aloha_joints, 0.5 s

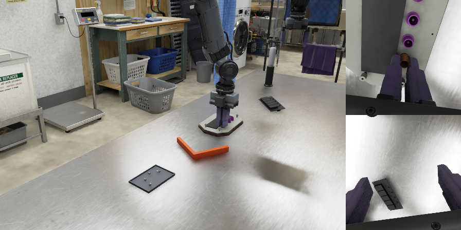R joints 87 54 -117 120 -65 -16 19, 356 -268 253, 0 0 -100, -72 -69 0, 94. L joints 45 58 -112 100 -32 -31 -132, 231 333 35, -1 2 -100, -95 -30 1, 12. Torso joints 603. Base. Camera -501 1130 513, 73 -56 -39, -61 -80 0
[0.794, 1.018, -1.949, 1.751, -0.559, -0.539, -2.308, 0.12, 1.525, 0.949, -2.047, 2.096, -1.129, -0.271, 0.325, 1.00, 0.603, 0.000, 0.000, 0.000]

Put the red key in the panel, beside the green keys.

[0.788, 1.010, -1.950, 1.736, -0.550, -0.534, -2.313, 0.00, 1.525, 0.949, -2.047, 2.095, -1.129, -0.271, 0.325, 1.00, 0.603, 0.000, 0.000, 0.000]
